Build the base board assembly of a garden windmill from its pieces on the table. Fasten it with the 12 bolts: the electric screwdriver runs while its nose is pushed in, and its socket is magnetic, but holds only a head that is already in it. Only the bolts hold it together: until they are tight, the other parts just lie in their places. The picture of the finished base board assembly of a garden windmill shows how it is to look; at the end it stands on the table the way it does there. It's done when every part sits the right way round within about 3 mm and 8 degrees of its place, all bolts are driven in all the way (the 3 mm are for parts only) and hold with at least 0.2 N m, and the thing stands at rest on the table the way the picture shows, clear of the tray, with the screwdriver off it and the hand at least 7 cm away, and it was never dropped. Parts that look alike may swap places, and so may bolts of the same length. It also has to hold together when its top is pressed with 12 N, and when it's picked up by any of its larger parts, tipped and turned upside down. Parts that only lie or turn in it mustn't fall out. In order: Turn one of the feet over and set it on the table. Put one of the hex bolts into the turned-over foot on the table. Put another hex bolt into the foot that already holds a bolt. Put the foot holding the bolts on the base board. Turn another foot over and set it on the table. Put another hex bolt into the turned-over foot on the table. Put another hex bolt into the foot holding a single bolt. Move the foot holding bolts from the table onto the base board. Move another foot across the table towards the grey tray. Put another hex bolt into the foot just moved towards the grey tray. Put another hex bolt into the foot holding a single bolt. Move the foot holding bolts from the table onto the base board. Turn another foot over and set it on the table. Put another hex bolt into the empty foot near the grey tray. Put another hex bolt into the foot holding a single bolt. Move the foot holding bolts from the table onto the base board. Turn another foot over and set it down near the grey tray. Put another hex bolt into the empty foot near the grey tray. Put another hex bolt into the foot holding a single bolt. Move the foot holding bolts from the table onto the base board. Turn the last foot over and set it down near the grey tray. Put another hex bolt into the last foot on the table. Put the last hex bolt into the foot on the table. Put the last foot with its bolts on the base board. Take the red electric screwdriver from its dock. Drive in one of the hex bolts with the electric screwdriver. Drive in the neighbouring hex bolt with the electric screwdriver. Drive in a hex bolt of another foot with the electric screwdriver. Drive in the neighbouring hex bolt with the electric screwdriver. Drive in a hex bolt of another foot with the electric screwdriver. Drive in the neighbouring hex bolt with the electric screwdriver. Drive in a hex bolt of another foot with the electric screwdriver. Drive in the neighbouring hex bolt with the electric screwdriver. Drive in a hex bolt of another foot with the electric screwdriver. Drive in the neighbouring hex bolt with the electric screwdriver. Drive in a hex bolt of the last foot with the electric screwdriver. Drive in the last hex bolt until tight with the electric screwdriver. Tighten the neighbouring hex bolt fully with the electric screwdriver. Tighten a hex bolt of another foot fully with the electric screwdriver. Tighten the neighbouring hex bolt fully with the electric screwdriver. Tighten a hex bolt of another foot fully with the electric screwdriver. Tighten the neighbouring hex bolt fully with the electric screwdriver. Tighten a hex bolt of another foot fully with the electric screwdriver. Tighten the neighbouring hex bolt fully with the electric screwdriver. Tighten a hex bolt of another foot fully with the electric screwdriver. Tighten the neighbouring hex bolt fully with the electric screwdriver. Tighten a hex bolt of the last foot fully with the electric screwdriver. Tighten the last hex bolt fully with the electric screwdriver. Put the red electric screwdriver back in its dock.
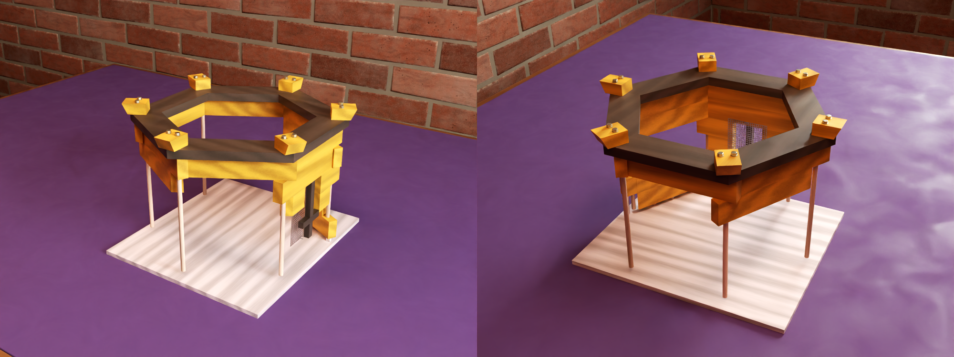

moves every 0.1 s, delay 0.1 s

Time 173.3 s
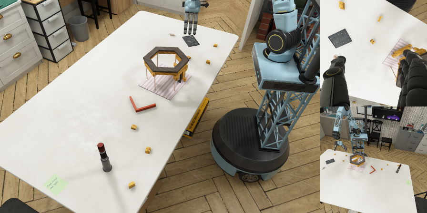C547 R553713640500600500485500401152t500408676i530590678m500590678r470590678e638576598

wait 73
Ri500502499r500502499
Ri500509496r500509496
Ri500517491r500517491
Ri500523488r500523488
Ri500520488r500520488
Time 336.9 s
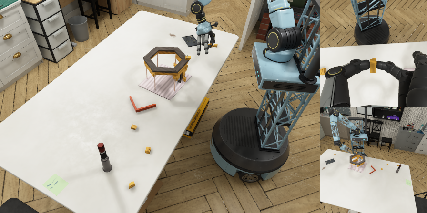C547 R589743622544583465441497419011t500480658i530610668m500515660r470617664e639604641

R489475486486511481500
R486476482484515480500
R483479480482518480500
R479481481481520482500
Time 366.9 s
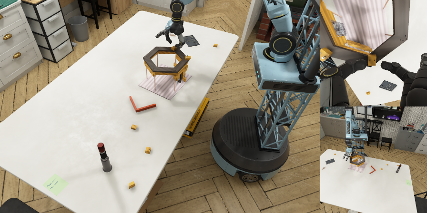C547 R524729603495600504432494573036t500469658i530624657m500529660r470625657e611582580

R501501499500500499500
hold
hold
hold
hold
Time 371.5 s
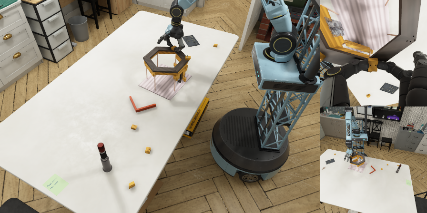C547 R524736603496600504432495573016t500477658i530611667m500517660r470611667e606585581

R502493502t500502499
R506489507500501500500
R516491517500505500500
R526497528500511500500
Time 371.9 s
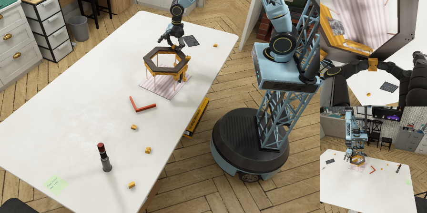C547 R525733604497600504433495574016t500477658i530611668m500517660r470610667e608584581

R533504535500517500500
R536509539500523500500
R535512541500527500500e507500511
R534514541500530499500
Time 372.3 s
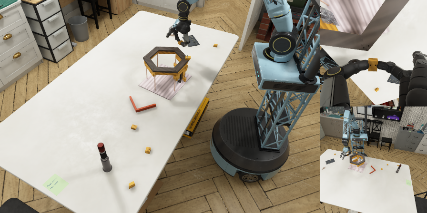C547 R538734618497600504451495587016t500477658i530611668m500517660r470610667e614582584

R534518540500531499500
R532523537501532499500
R530531533501533500500
R526539527500532500500
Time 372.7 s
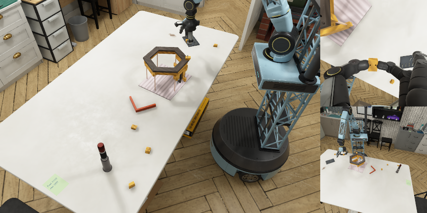C547 R552742634500600505495495600016t500477658i530611668m500517660r470610667e613584589

R520545522500531499500
R514549516501529499500
R508551510501526500500
R505547505501521500500
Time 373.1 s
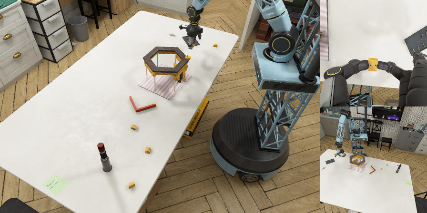C547 R561760644503600503540496592016t500477658i530611668m500517660r470610667e602594596

R502538502501515500500
R500528500501510500500e485519510
R500519500501507501500
R500514501500504501500
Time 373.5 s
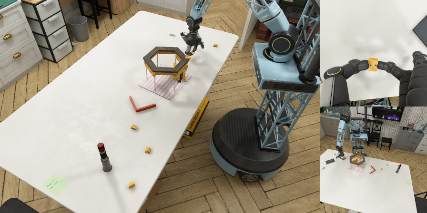C547 R562777645504600503561495579016t500477658i530611668m500517660r470610667e592605602

R500511499
R500508499
R500506500501500500500
R500504500
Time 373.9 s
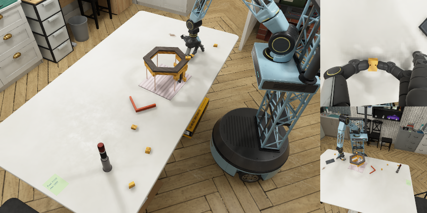C547 R563782645504600503564495577016t500477658i530611668m500517660r470610667e590608604

R500503500
hold
R500501500
hold
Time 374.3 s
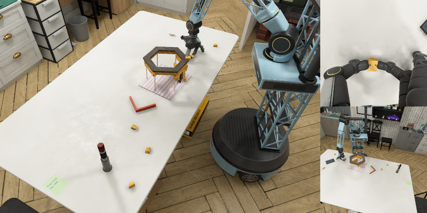C547 R563783645504600504564495577016t500477658i530611668m500517660r470610667e589609604

hold
hold
Rm500497499
Rt500501500m500499500
Rt500499500m500501500
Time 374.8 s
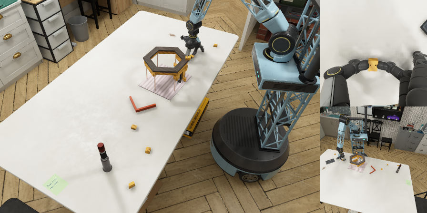C547 R562784645504600504564495577016t500477658i530611668m500517660r470610667e589609604

hold
Rt500498500
Rt500498500m500502500
Rt500497500m500503500
Rt500493500i500503498m500508500r500503498
Rt500490501i500507495m500509500r500508494
Rt500491500i500512490r500510493
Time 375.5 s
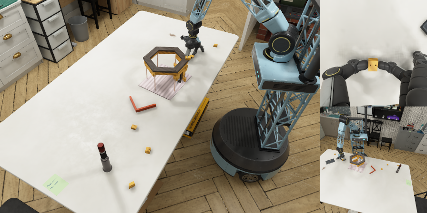C547 R562784645504600504564495577024t500474658i530611668m500521660r470611667e589609604

Rt500493501r500509493
Rt500495501i500507494m500501500r500507495
Rt500497501
Rt500498501r500503498
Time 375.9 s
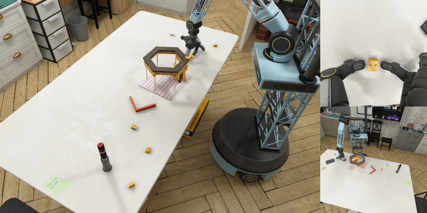C547 R562783645504600504564495577038t500466657i530622659m500528660r470622659e589609604

Rt500500501i500501499
hold
Rt500501501
Rt500502501
hold
Rt500503501
hold
Rt500502500
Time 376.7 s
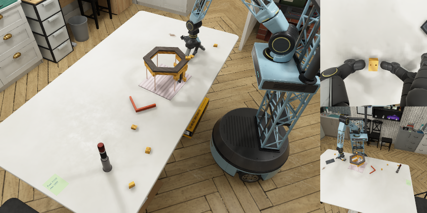C547 R562783645504600503564495577037t500467658i530625657m500528660r470623658e589609604

Rt500502500
hold
hold
Rt500501500
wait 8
Rt500500499
hold
hold
Rt500499500
hold
hold
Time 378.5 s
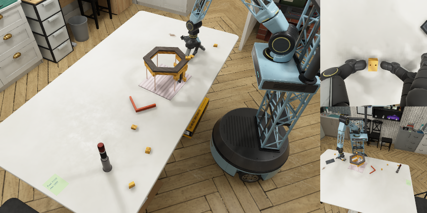C547 R562783645504600504564495577035t500469658i530625657m500528660r470623658e589609604

hold
Rt500499501
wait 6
Rt500499501
hold
R500498500
R501493501
R502487506500499500500t500503500m500497500
R503482518500496500500t500507500m500494500
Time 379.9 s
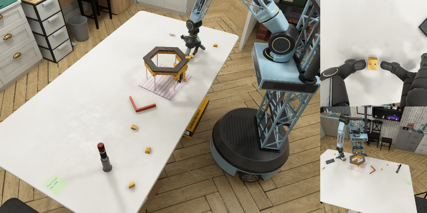C547 R563782646504600504564495577036t500468658i530625657m500528660r470623658e590608604

R504481530500491500500t500510500m500491500
R506484541499483500500t500512500
R507488548499477500500m500495500
R508490552500473501500t500499499m500499499
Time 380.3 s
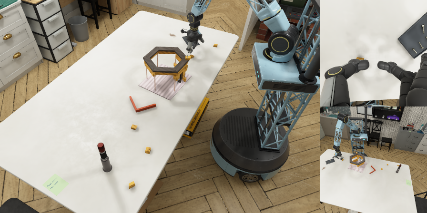C547 R565775659503600504549495587017t500478659i530625657m500519660r470623658e596605609

R508492551500470501500t500497498i500497503m500496498r500499500
R507493551500469501500t500498499i500494505m500495499r500497503
R507494552499470500500i500493506r500496503
R507495553499472500500i500492506r500498502
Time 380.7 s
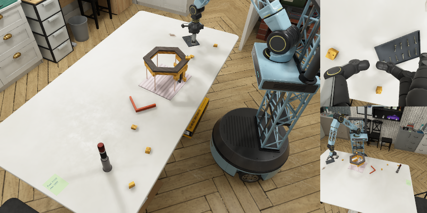C547 R568771681501600504507496600014t500478657i530621660m500515659r470620661e608607624

R508496551500475501500t500502500i500493505m500498500r500498502
R507499545500481501500i500493505r500496503e524515532
R505503536500487501500r500498501
R503507523t500502500
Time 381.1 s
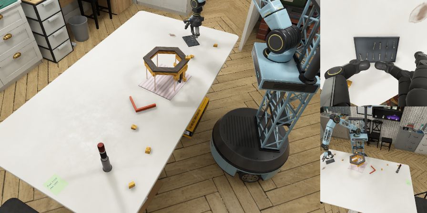C547 R571770701499600503474497597010t500479658i530613666m500513659r470615665e619613638

R502509511r500503497
R500505504501500500500t500503500i500512490m500503501r500515488
Ri500513490
Rm500502501
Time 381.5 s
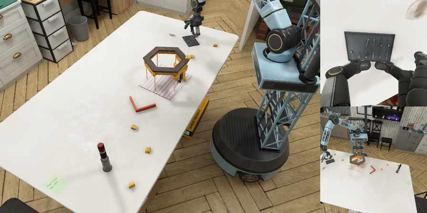C547 R572773706499600503471497596009t500481658i530616663m500514659r470617664e621617643

Rr500505496
Ri500502499r500502498
hold
hold
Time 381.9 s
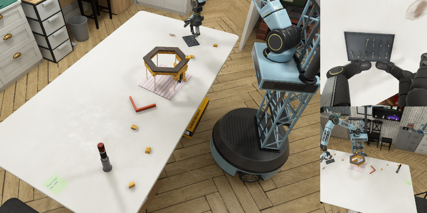C547 R572773706499600504471496596009t500482658i530625657m500515660r470624657e620617643

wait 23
R500501500
R498505499
R495510498499500500500
R493514498
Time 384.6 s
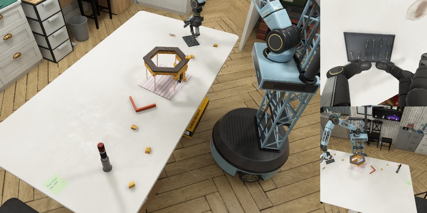C547 R571774705499600503471496596009t500482658i530625657m500515660r470625657e620618643

R493514499499500500500
R495512499
R497509499
R499507500
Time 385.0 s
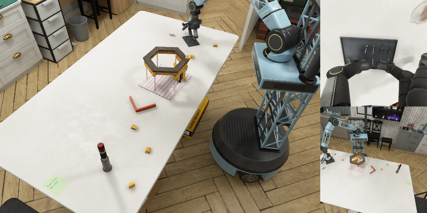C547 R569780705499600502471498596009t500482658i530625657m500515660r470625657e617622645

R500506500
R500504500
R500503499
R500502500
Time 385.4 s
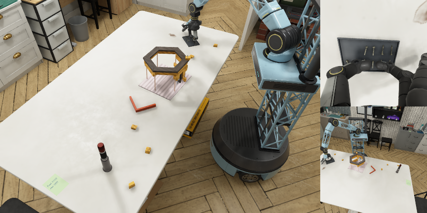C547 R569782705499600502471498596009t500482658i530625657m500515660r470625657e617624646

R500502500
R500501500
hold
hold
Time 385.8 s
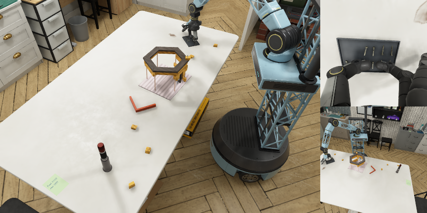C547 R569783705499600502471498596009t500483657i530625657m500515660r470625657e616624646

hold
hold
Rt500500501
hold
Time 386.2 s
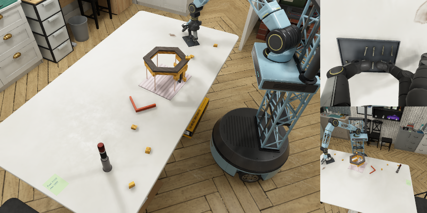C547 R569783705499600502471498596009t500483657i530625657m500515660r470625657e616624646

hold
Rt500501501m500498500
Rt500505500m500495500
hold
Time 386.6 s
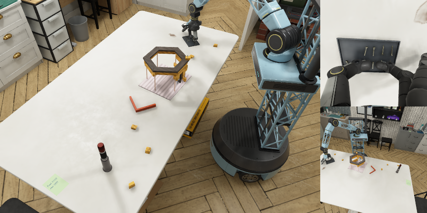C547 R569783705499600502471498596007t500484658i530625657m500514660r470625657e616624646

Rt500504500m500495500
Rt500504500m500495500
Rt500499500m500499500
Rt500501499i500497502m500497498r500496504
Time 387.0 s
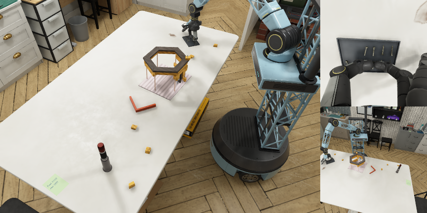C547 R569783705499600502471498596000t500487659i530625657m500510661r470625657e616624646

Ri500495504r500493506
Rt500503498i500493506m500497498r500493506
Ri500493506
Ri500492506r500495504
